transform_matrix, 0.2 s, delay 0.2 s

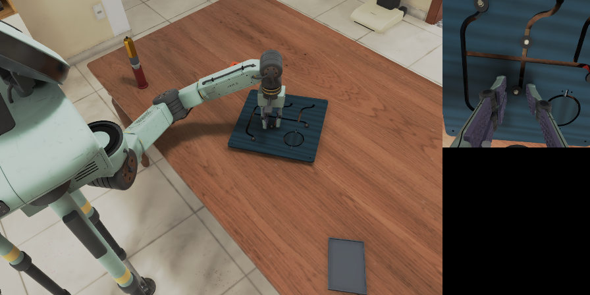R 781 8 47, 0 0 -100, 65 -76 0, 31. Base. Camera 178 -699 1014, 31 57 -76, 80 -58 -11
matrix: 0.758 0.653 0.001 0.781 0.653 -0.758 0.001 0.008 0.001 0.000 -1.000 0.047; gripper: 0.031
base: 0.000 0.000 0.000

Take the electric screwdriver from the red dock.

matrix: 0.757 0.653 0.001 0.781 0.653 -0.757 0.000 0.008 0.001 0.001 -1.000 0.052; gripper: 0.028
